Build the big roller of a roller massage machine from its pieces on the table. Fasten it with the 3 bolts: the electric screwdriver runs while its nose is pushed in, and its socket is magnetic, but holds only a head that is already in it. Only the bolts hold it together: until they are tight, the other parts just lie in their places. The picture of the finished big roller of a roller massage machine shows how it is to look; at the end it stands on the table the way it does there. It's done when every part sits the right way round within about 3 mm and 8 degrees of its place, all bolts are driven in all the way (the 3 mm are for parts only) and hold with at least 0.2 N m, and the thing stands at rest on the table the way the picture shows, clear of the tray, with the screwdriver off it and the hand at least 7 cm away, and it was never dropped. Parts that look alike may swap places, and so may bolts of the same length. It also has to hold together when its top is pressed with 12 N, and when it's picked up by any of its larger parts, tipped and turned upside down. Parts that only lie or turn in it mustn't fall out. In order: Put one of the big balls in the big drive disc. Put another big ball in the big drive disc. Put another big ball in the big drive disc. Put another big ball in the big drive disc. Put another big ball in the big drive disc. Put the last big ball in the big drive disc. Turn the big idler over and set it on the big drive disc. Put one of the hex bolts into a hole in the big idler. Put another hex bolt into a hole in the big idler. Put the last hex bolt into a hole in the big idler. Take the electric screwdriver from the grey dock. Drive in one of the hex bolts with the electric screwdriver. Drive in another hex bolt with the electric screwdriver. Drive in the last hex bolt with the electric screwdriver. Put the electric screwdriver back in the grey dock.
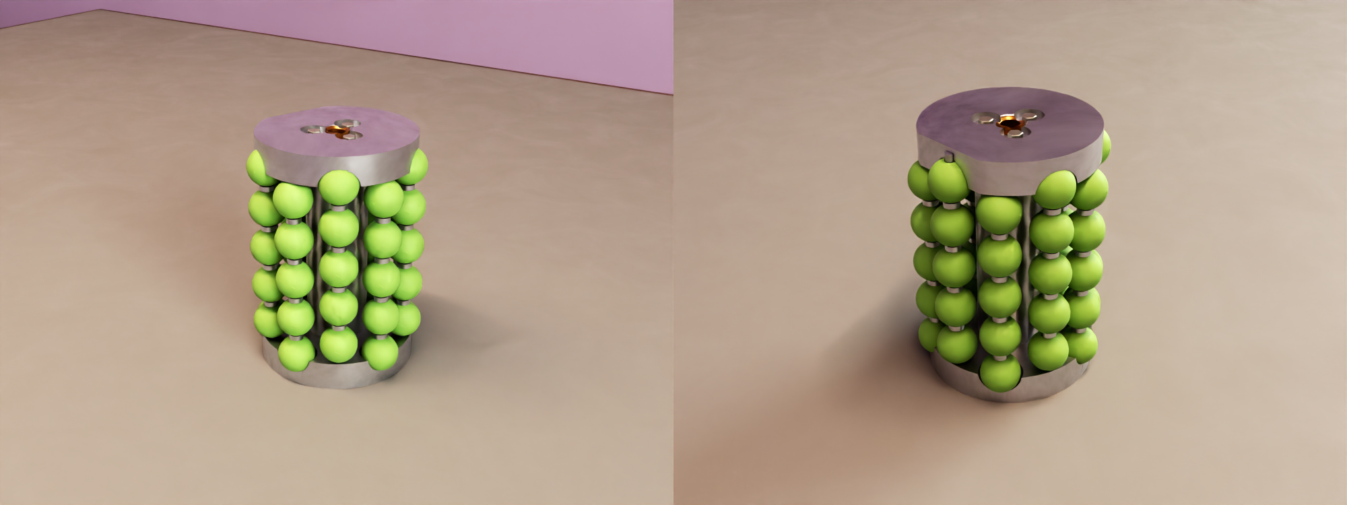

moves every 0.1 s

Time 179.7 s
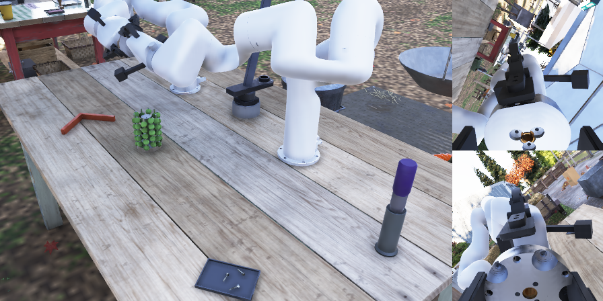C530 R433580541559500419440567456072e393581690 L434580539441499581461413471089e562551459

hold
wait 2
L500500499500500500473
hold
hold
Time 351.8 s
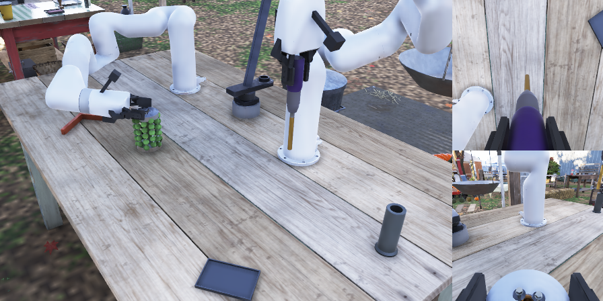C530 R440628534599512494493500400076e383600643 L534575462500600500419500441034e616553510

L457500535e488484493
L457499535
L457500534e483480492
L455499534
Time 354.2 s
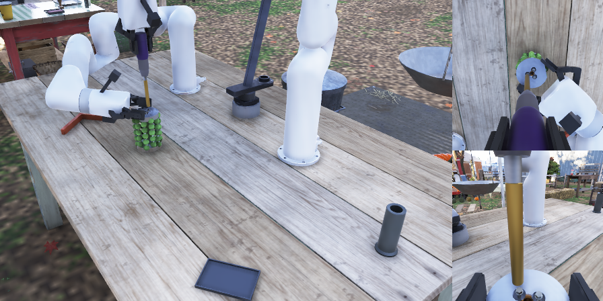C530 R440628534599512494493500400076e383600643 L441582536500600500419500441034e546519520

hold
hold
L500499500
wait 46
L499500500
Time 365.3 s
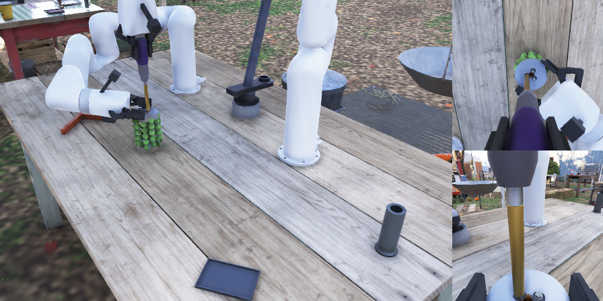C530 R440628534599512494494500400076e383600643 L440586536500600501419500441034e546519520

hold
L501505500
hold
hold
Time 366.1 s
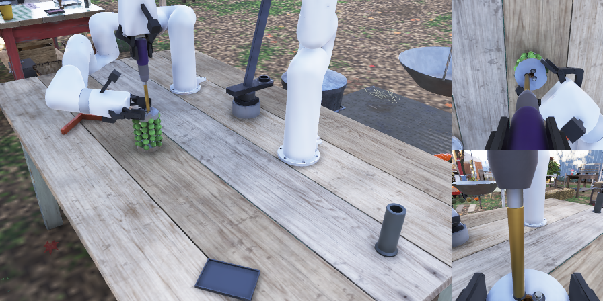C530 R440628534599512494494500400076e383600643 L440586536500600500419500441034e546519520

L501505500
hold
hold
hold
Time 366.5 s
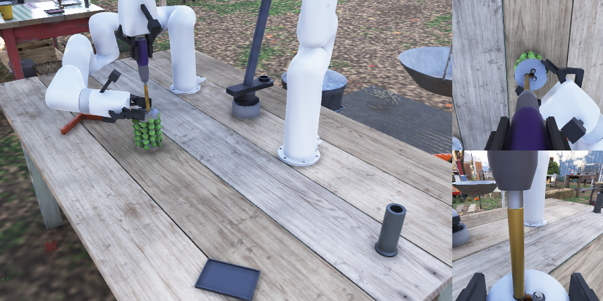C530 R440628534599512494494500400076e383600643 L440586536500600500419500441034e546519520

L501505500
hold
L500505499
L500505499
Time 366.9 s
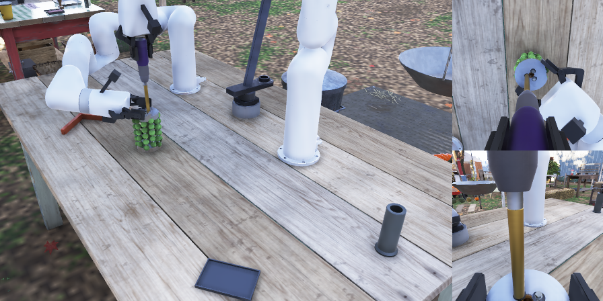C530 R440628534599512494494500400076e383600643 L440587536500600500419500441034e546519520

hold
hold
hold
L501505500
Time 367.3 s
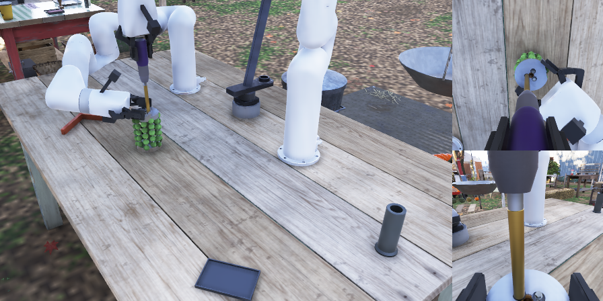C530 R440628534599512494494500400076e383600643 L440587536500600501419500441034e546519520

hold
L501505500
hold
hold
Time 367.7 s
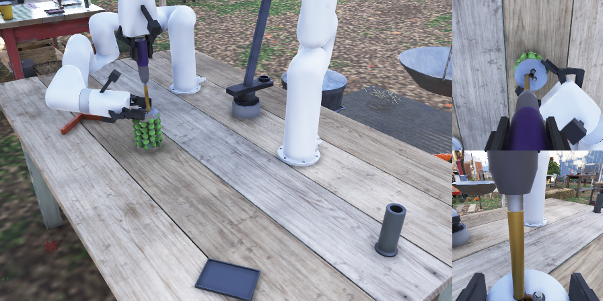C530 R440628534599512494494500400076e383600643 L440587536500600501419500441034e546519520

hold
L501505500
hold
hold
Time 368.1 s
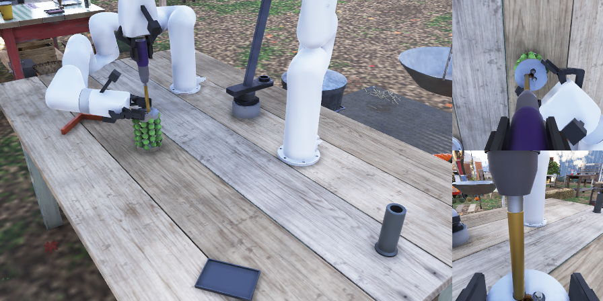C530 R440628534599512494494500400076e383600643 L440587536500600500419500441034e546519520

L501505500
hold
hold
L500505499
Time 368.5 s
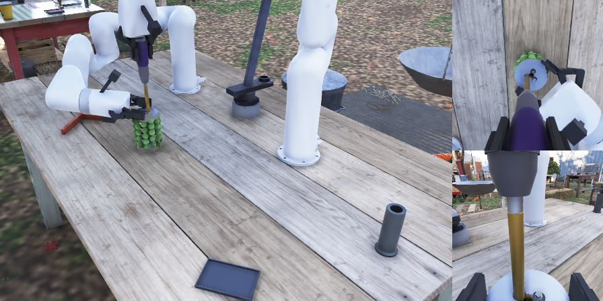C530 R440628534599512494494500400076e383600643 L440587536500600500419500441034e546519520

L500506499
hold
hold
hold
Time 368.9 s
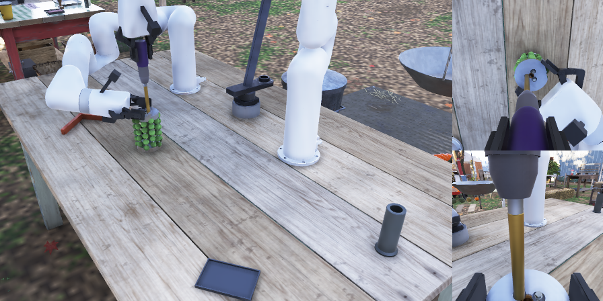C530 R440628534599512494494500400076e383600643 L440587536500600501419500441034e546519520

hold
hold
hold
hold
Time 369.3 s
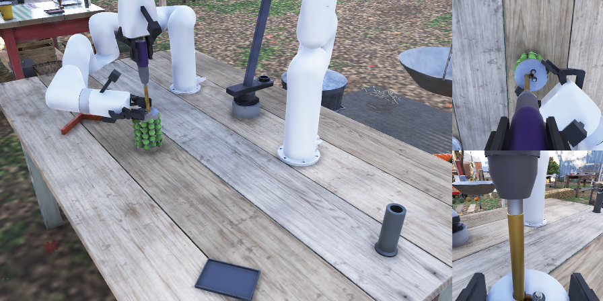C530 R440628534599512493493500400076e383600643 L440588536500600501420500441034e546519520

hold
hold
hold
hold
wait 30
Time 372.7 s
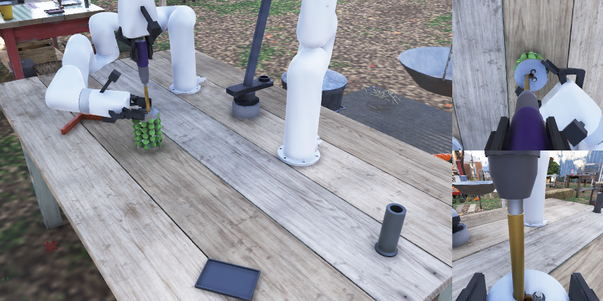C530 R440628534599512494494500400076e383600643 L440588536500600501419500441034e546519520

hold
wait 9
L501503499
L501498500
L501493499
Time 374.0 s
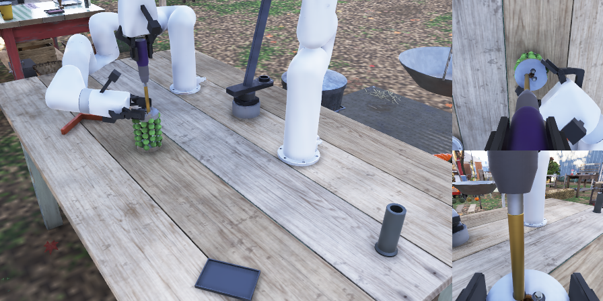C530 R440628534599512494494500400076e383600643 L440587536500600501419500441034e546519520

L500490496
L498486492
L497488489
L497496490
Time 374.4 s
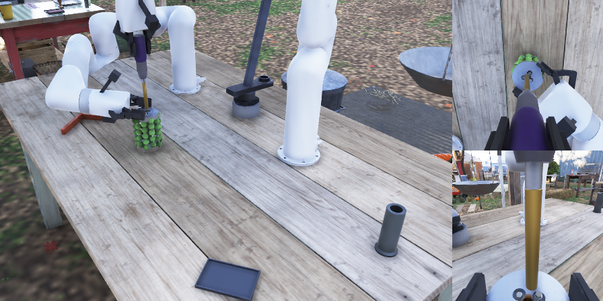C530 R440628534599512494494500400076e383600643 L440583533500600500419500441034e546519520

L498499494
hold
hold
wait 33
L499500500
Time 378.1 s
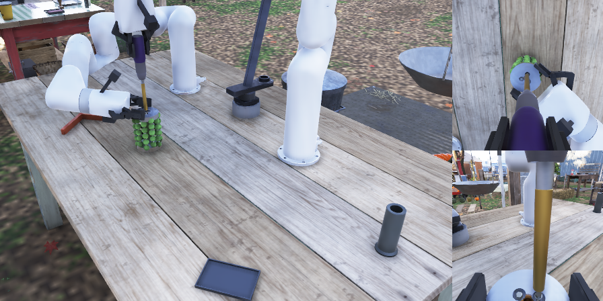C530 R440628534599512494494500400076e383600643 L439583532500600500419500441034e545519520

L499501500
L499501499
L500501499
L500501500
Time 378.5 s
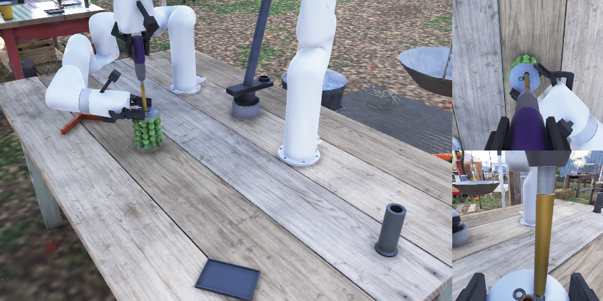C530 R440628534599512494494500400076e383600643 L439584532500600500419500441034e545519520

hold
L500500501
L500500500
L500500500
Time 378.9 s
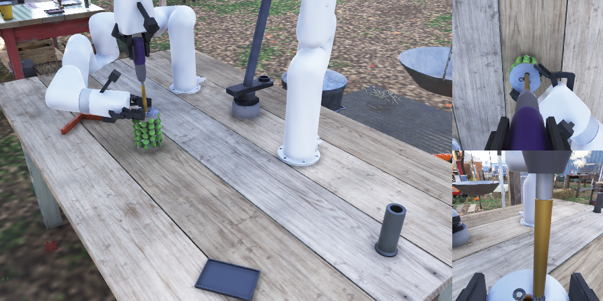C530 R440628534599512494494500400076e383600643 L439584532500600500419500441034e545519520

L500500500
L500501500
hold
hold
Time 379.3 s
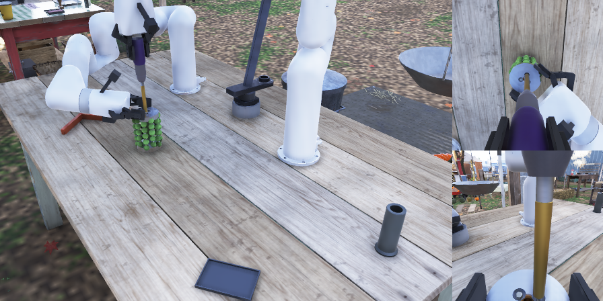C530 R440628534599512494494500400076e383600643 L439585532500600500419500441034e545519520

hold
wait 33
L500501500
L500502501
L500503501
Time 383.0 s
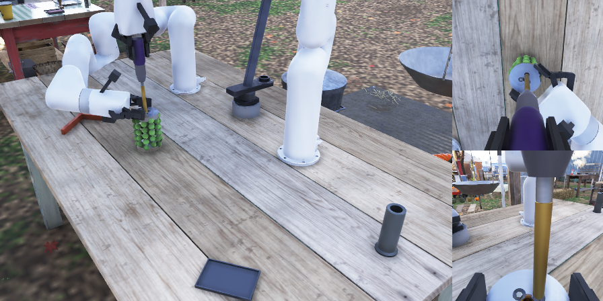C530 R440628534599512494494500400076e383600643 L439585532500600500419500441034e545519520

L500505500
L500506500
L500507500
hold
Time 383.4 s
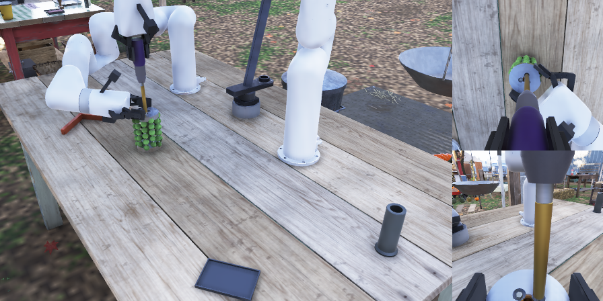C530 R440628534599512494494500400076e383600643 L439586532500600500419500441034e545519520

L501506500
hold
L501506500
hold
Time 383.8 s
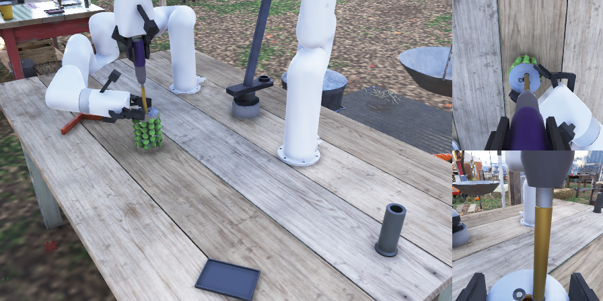C530 R440628534599512494494500400076e383600643 L439586532500600500419500441034e545519520

hold
hold
hold
L501505500
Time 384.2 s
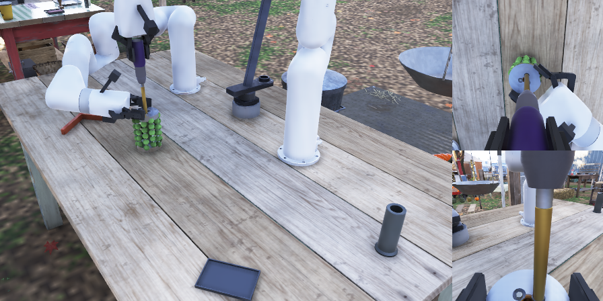C530 R440628534599512494494500400076e383600643 L439586532500600500419500441034e545519520

hold
hold
hold
hold
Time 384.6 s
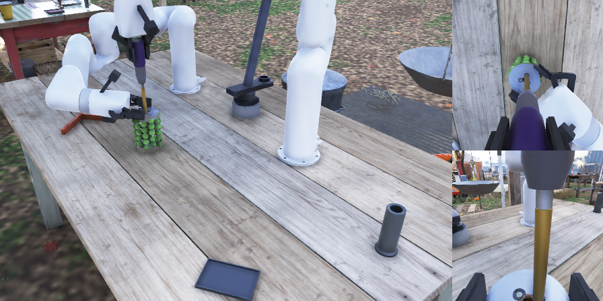C530 R440628534599512494494500400076e383600643 L439586532500600500419500441034e545519520

hold
L500505499
hold
hold
